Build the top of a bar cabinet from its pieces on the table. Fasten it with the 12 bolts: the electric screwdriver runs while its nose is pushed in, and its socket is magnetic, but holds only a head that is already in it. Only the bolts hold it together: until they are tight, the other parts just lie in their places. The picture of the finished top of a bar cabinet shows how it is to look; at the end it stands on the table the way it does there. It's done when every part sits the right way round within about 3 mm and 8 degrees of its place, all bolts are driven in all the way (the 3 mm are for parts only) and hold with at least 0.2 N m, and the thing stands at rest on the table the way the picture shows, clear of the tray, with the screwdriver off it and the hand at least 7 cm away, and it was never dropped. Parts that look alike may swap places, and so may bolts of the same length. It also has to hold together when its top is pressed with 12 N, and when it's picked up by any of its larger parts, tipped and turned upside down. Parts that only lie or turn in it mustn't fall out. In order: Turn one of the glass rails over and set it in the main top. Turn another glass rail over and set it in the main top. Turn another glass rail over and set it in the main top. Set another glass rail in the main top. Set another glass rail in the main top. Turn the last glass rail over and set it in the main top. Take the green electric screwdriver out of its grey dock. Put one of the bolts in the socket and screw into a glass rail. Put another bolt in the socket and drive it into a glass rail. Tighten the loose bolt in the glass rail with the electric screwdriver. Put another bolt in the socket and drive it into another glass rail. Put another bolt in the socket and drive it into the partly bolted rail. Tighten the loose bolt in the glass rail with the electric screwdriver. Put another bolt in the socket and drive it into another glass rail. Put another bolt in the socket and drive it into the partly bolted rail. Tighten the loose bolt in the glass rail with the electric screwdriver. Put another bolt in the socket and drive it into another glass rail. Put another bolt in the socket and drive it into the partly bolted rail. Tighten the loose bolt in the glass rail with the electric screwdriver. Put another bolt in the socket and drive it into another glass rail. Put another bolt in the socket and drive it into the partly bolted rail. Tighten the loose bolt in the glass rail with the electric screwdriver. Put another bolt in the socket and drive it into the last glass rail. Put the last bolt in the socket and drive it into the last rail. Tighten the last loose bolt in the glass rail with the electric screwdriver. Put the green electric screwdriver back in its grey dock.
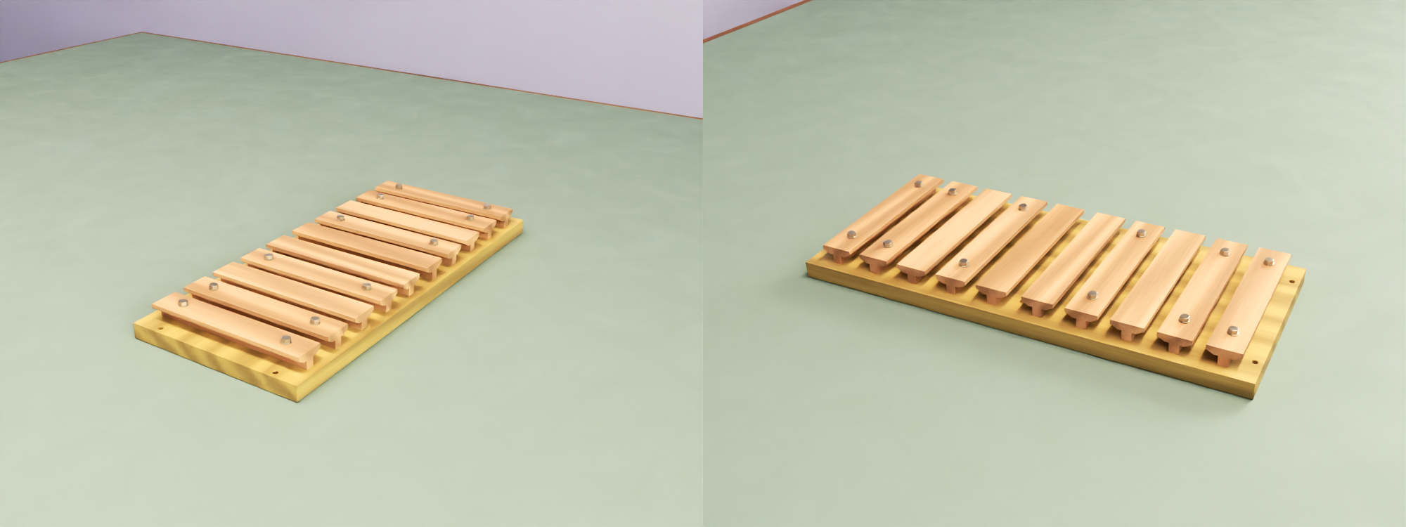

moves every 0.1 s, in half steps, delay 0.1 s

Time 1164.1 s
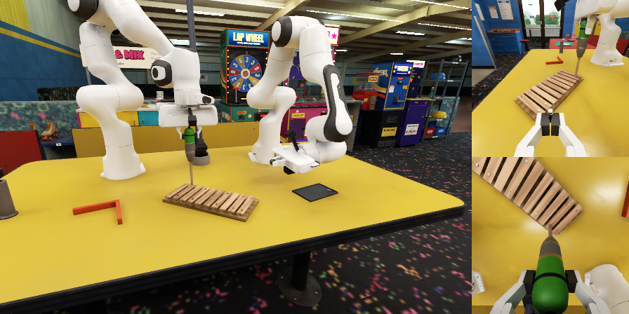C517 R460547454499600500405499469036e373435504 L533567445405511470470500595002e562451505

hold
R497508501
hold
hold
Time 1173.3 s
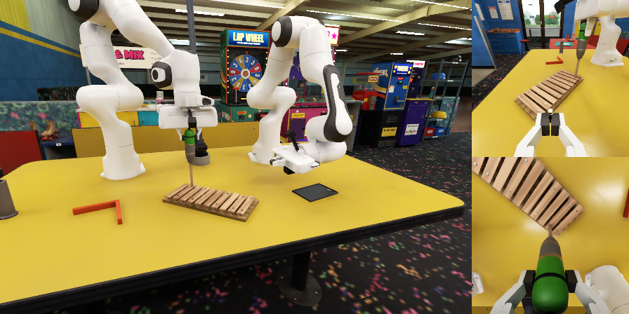C517 R460549454500600500405500469036e373435504 L533567445405511470470500595002e562451505

hold
R497500501
R498494499502500501500
R501496490508500502500
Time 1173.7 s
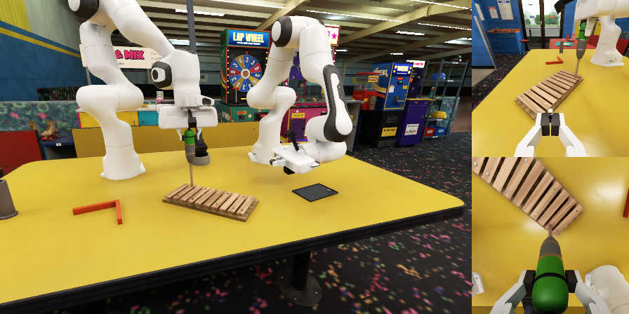C517 R460548454500600500405500469036e373435504 L533567445405511470470500595002e562451505

R504500480513500504500
R508500469517500505500
R509502463521500507500
R514504456524502510500
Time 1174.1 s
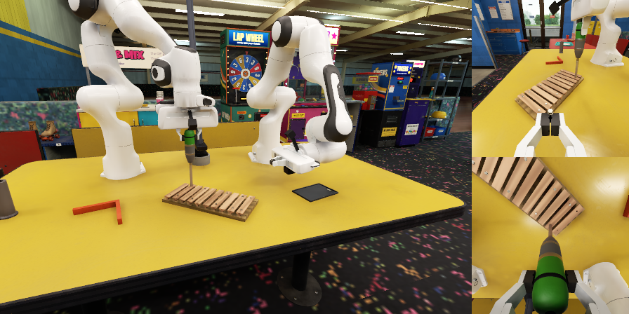C517 R461548450497600509405500469036e377435500 L533567445405511470470500595002e562451505

R517508453527502508500
R517512451527500508500
R515516450527500508500
R517518453525502508500
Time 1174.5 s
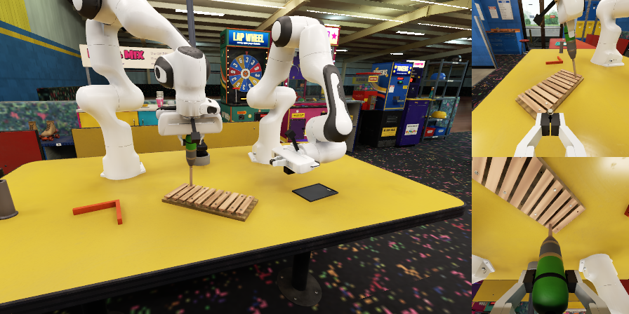C517 R464550441490595530405500469036e389437487 L533567445405511470470500595002e562451505

R515516459524502505500
R507492471
R495466484493500496500
R470456497469500491500
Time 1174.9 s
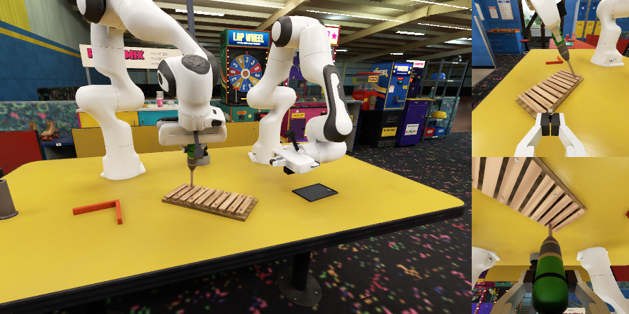C517 R466552432485588546405500469036e398441476 L533567445405511470470500595002e562451505

R445468508454500486500
R438474512448500484500
R443476509450500485500
R460486507464500489500e432496558
